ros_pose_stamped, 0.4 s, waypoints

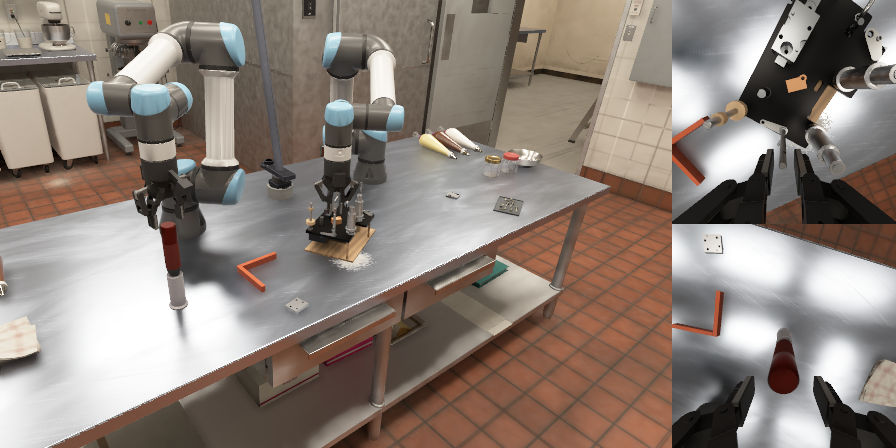R 446 -591 259, -1 0 -100, 26 -97 -1, 63. L 481 -109 174, 0 0 -100, 49 87 0, 22. Camera 1461 -911 775, -68 56 -46, 62 79 4
right_pose: {position: {x: 0.4456, y: -0.5907, z: 0.2590}, orientation: {x: -0.991, y: -0.131, z: 0.006, w: 0.002}}
right_gripper: {position: 0.0627}
left_pose: {position: {x: 0.4808, y: -0.1094, z: 0.1740}, orientation: {x: 0.255, y: 0.967, z: 0.002, w: 0.002}}
left_gripper: {position: 0.0223}

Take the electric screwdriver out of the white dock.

right_pose: {position: {x: 0.4433, y: -0.5906, z: 0.2246}, orientation: {x: -0.991, y: -0.131, z: 0.004, w: 0.001}}
left_pose: {position: {x: 0.4810, y: -0.1092, z: 0.1739}, orientation: {x: 0.255, y: 0.967, z: 0.002, w: 0.002}}
